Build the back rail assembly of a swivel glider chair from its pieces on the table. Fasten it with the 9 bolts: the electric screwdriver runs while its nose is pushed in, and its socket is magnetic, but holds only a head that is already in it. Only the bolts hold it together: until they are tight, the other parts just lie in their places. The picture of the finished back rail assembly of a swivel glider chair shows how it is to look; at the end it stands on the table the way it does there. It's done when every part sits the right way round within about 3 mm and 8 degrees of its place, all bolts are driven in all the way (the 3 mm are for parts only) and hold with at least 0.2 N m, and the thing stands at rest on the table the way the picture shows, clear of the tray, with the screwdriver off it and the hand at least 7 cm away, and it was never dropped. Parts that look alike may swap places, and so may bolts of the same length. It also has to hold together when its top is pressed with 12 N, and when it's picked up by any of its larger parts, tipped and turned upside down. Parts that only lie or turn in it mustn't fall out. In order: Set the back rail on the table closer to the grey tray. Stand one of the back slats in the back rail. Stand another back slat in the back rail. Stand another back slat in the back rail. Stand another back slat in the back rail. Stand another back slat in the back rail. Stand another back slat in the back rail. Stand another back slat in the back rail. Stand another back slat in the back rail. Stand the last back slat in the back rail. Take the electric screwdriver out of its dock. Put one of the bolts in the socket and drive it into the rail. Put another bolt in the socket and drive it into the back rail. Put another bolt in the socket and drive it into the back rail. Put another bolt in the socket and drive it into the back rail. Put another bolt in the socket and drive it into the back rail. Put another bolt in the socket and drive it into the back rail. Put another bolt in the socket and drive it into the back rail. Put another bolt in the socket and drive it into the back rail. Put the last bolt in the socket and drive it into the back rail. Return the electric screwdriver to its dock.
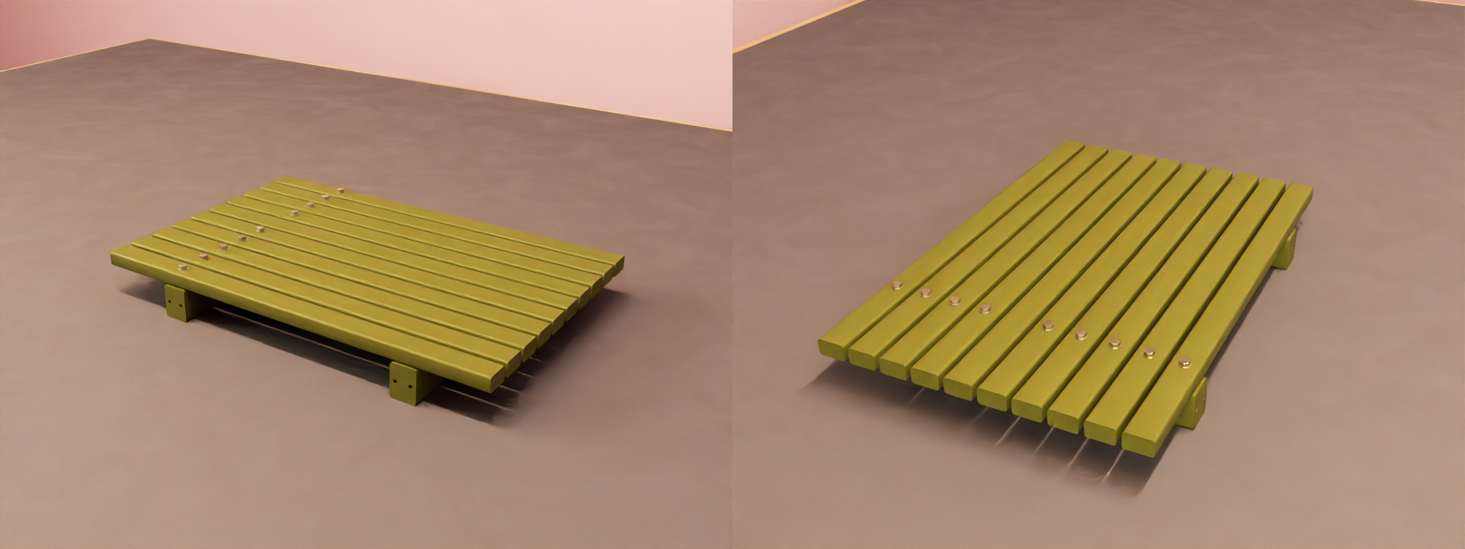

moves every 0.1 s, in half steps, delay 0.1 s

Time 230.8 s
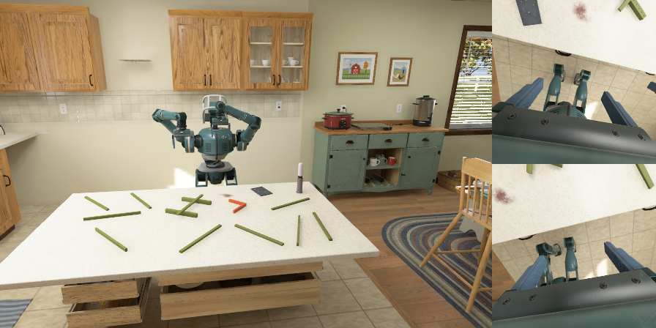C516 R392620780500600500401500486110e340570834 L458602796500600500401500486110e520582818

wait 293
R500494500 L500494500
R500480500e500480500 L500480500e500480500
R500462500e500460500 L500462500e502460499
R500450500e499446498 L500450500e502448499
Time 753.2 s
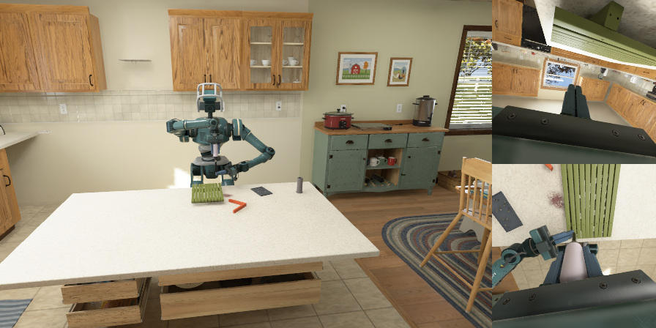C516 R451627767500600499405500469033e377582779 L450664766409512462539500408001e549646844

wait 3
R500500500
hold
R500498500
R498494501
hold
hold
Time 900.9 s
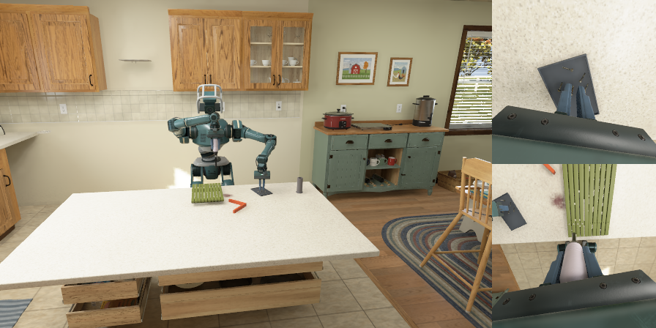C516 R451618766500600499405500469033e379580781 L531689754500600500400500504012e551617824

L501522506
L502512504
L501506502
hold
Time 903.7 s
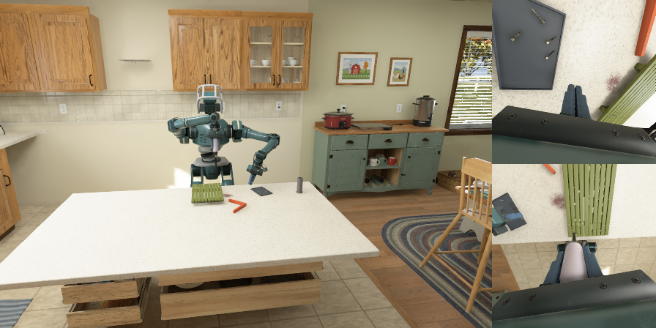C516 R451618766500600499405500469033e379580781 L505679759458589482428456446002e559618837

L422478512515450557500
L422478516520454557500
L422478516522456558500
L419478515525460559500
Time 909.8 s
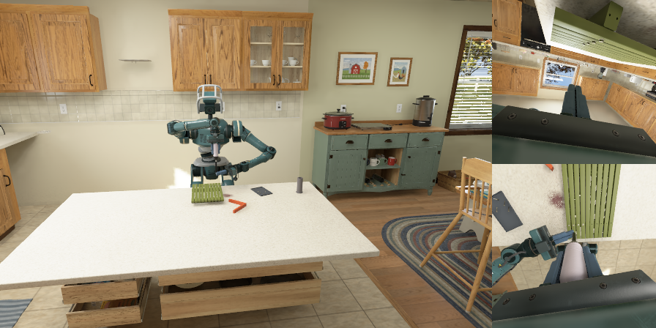C516 R451627767500600499405500469033e378585779 L451664766409512461539500408005e552645842

hold
hold
hold
L509500505e506490504
L522500510
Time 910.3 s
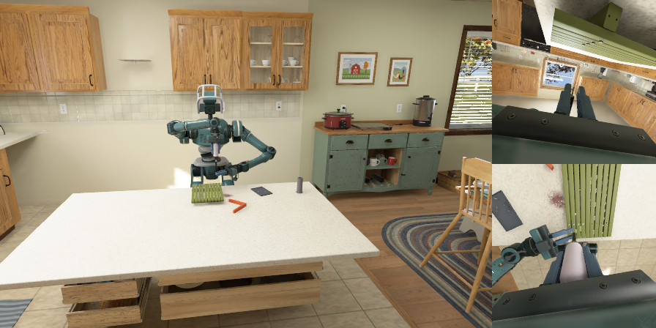C516 R451627767500600499405500469033e378585779 L451664766409512461539500408013e552644842

R500498500 L537498503501502493500
L546498485502506486487
R497494497 L535504462505514472500e505450458
R492494497 L511518442507522457500
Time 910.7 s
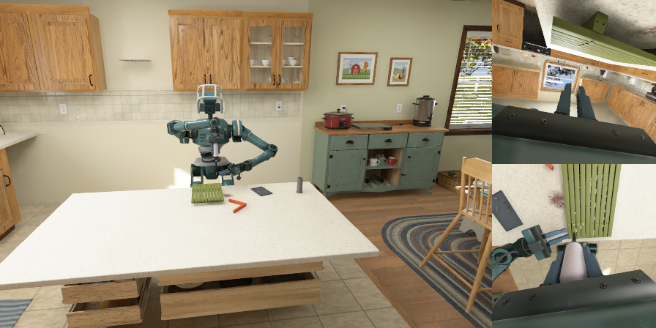C516 R451627767500600499405500469033e378585779 L459664765409519464536499407004e555637840

R479504492 L474528439509524452500
R464520488 L444536451510524456500
R449532484 L426540463510524460500
R439538482 L423542467510526465500
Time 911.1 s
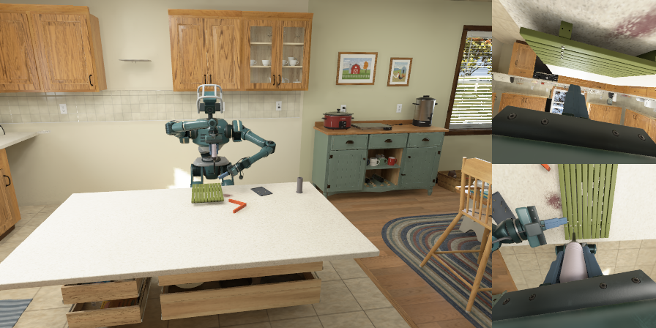C516 R446629765500600499405500469033e371587779 L452670754415549483518496402000e543627817

R441540481 L431538470508522470500
R447538485 L443534476507518477500
R463536491 L463532486504512485500
R480534494 L482532495
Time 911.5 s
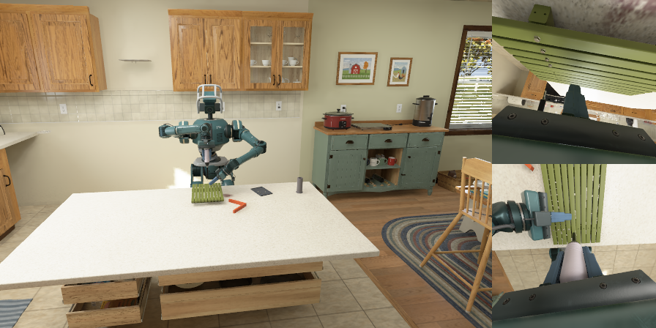C516 R434638761500600499405500469033e360592779 L438678748425566499502500400000e526625804

R492530497 L496528500
R498520501 L500520500500500500500
R499510503 L498510501
hold
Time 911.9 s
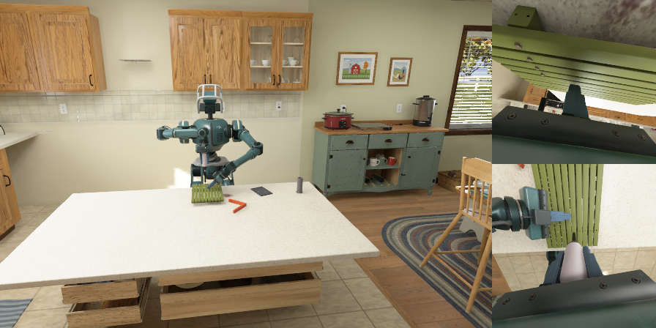C516 R432644761500600499405500469033e359595779 L437683748426567500500501400000e524627804

hold
hold
hold
hold
hold
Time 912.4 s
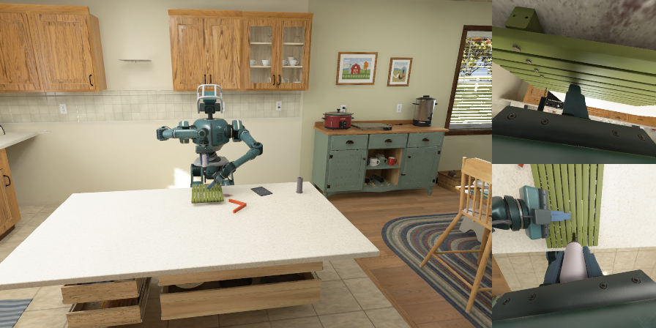C516 R432644761500600499405500469033e359595779 L437684748426567500500501400000e524627804

hold
hold
hold
hold
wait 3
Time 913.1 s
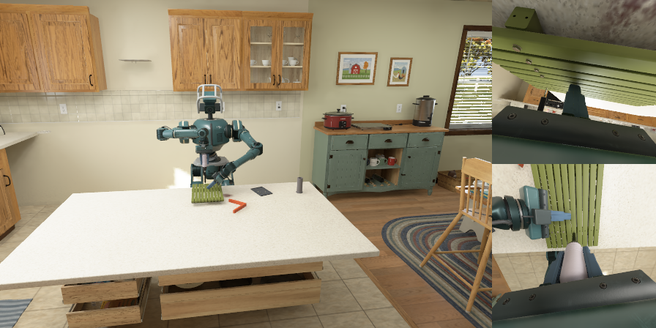C516 R432644761500600499405500469033e359595779 L437684748426567500500501400000e524627804

hold
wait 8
R500500500
R499502498
R499506498
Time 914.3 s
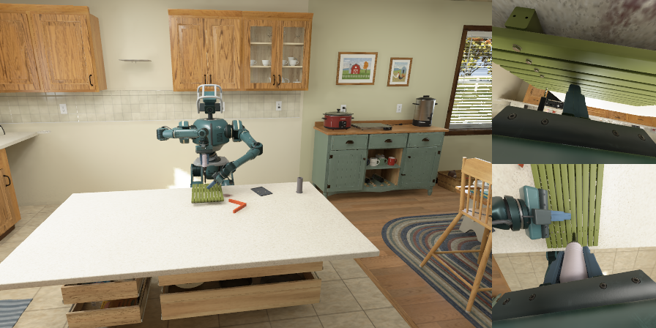C516 R432644761500600499405500469033e359595779 L437684748426567500500501400000e524627804

R499506498
R500506500
R502504499
R502504499
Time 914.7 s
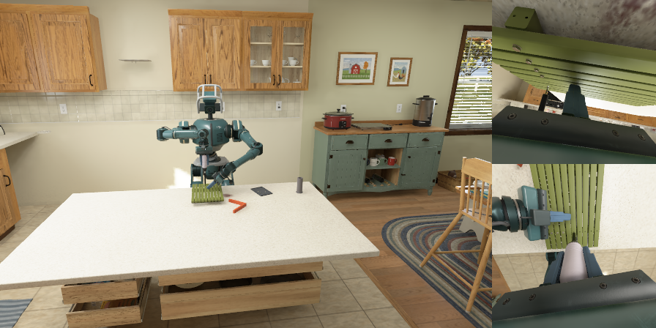C516 R432646761500600499405500469033e359596779 L437684748426567500500501400000e524627804

R502504499
R500504500
R500504500
R498504501
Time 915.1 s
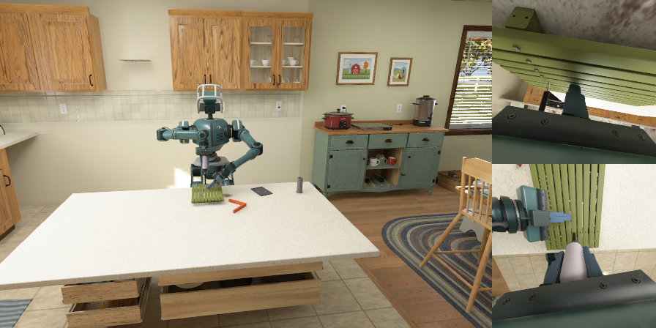C516 R432647760500600499405500469033e359596779 L437684748426567500500500400000e524627804

R500498500
hold
hold
hold
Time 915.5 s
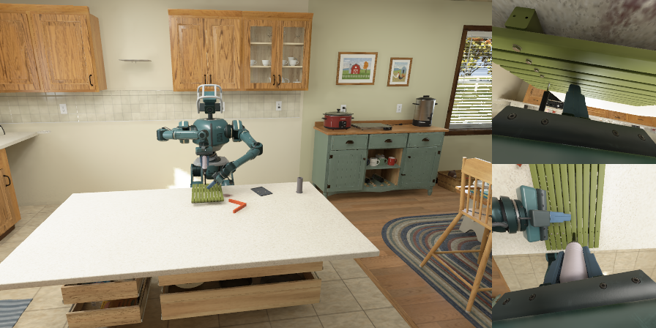C516 R432647760500600500405500469033e359596779 L437684748426567500500501400000e524627804

hold
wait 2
R502500499
R504500498
hold
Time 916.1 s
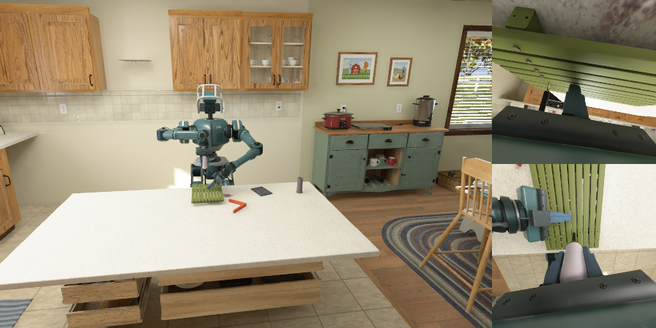C516 R432647760500600500405500469033e359596779 L437684748426567500500500400000e524627804

R505500502
R502498504
R500498504
R496498502
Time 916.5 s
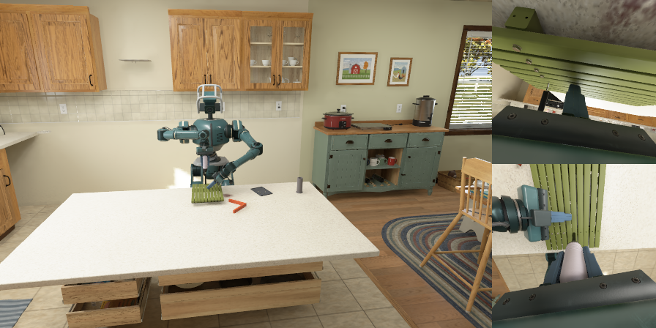C516 R432647761500600499405499469033e359596779 L437684748426567500500501400000e524627804

R495498498
R497498497
R501498497
hold
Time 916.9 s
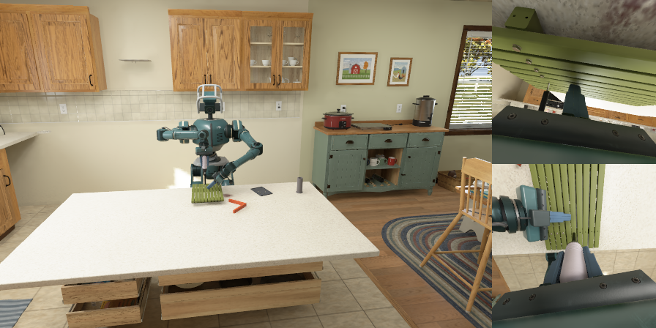C516 R432647760500600500405500469033e359596779 L437684748426567500500501400000e524627804

hold
R501500502
hold
hold
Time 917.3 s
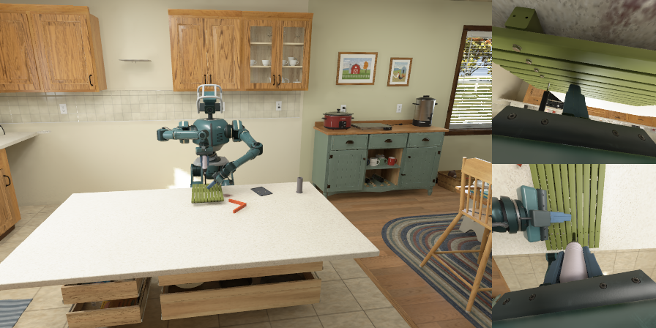C516 R432647760500600499405500469033e359596779 L437684748426567500500500400000e524627804

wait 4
R498498501
hold
R499498503
R499500503
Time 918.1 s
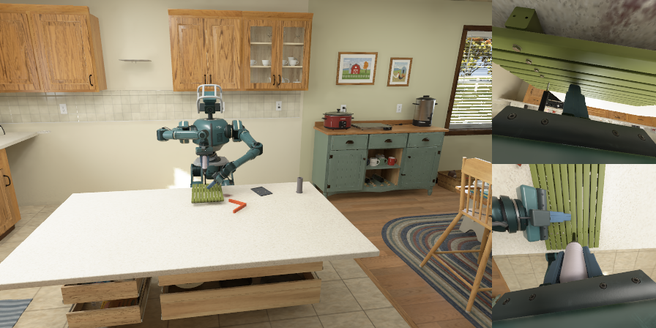C516 R432647761500600499405500469033e359597779 L437684748426567500500501400000e524627804

R498502501
hold
R500504500
R498504501
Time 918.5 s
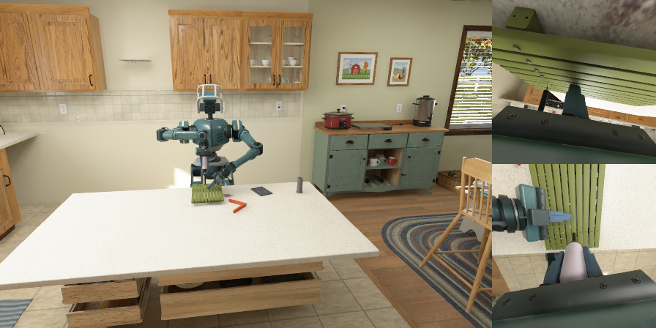C516 R432648761500600499405500469033e358597779 L437684748426567500500501400000e524627804

R497502499
R497502499
hold
R500504500
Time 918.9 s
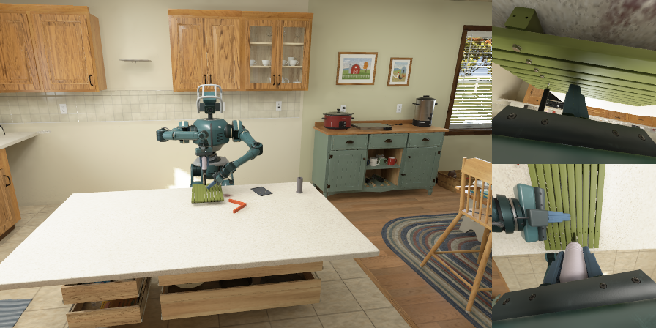C516 R431649761500600499405500469033e358597779 L437684748426567500500501400000e524627804

hold
R502502499
R501502497
R499504498
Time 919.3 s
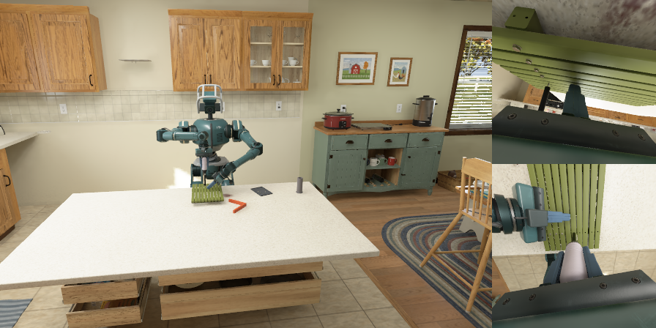C516 R432650760500600500405500469033e358598779 L437684748426567500500500400000e524627804

R500498500
hold
hold
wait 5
R501500497
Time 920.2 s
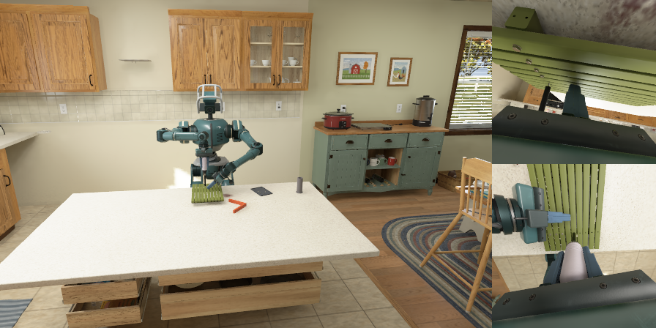C516 R432650760500600500405500469033e358598779 L437684748426567500500501400000e524627804

R502500499
R501502502
R500502504
R497502503
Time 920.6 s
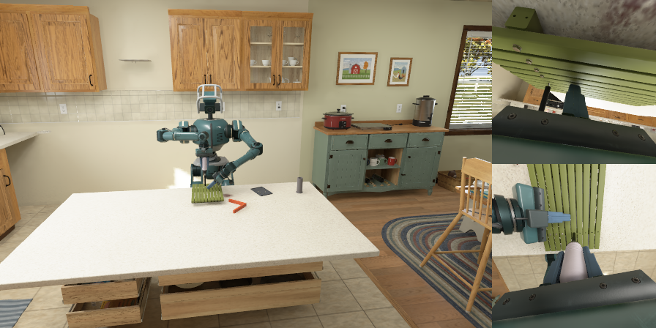C516 R432650761500600499405500469033e358598779 L437684748426567500500500400000e524627804

R495500502
R494500501
hold
R500500496
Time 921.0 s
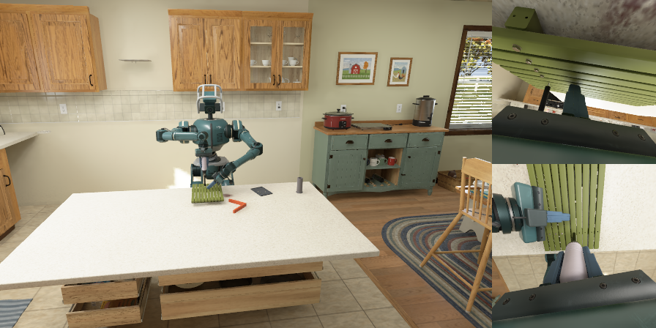C516 R431650761500600499405500469033e357598779 L437684748426567500500501400000e524627804

R501500497
R503500501
hold
hold
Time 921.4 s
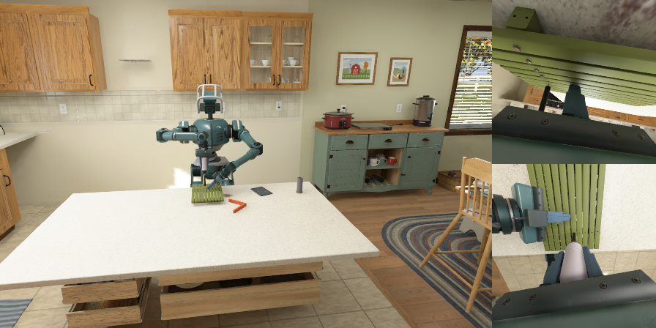C516 R431650761500600499405500469033e358598779 L437684748426567500500500400000e524627804

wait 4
R500504500
R500506500
R500508500
R500508500
hold
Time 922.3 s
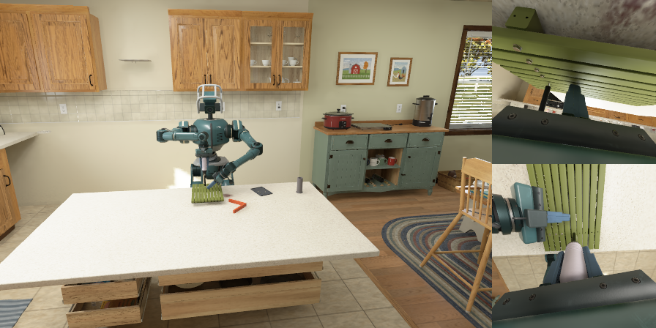C516 R431650761500600499405500469033e358598779 L437684748426567500500500400000e524627804

R500508500
hold
R500508500
R500508500
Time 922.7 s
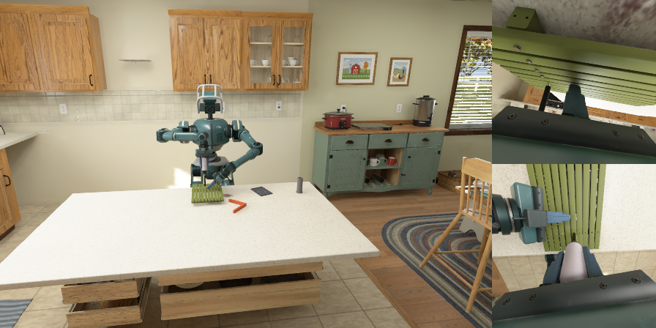C516 R431651761500600499405500469033e358598779 L437684748426567500500500400000e524627804

R500510500
hold
hold
hold
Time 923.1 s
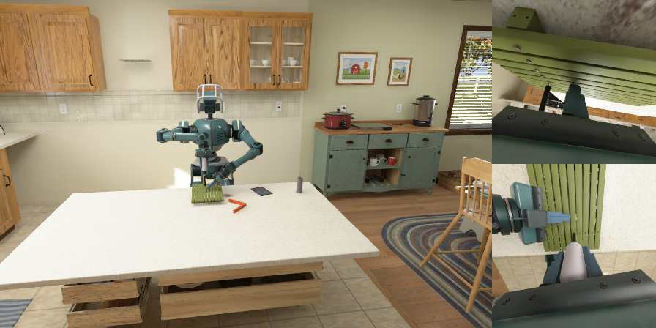C516 R431651761500600499405500469033e358599779 L437684748426567500500500400000e524627804

hold
R500510500
hold
hold
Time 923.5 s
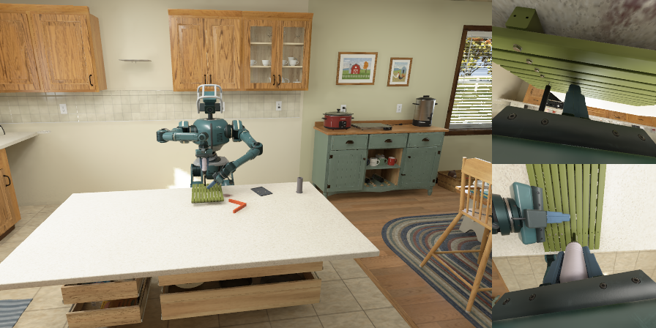C516 R431651761500600499405500469033e358599779 L437683748426567500500500400000e524627804

hold
hold
hold
hold
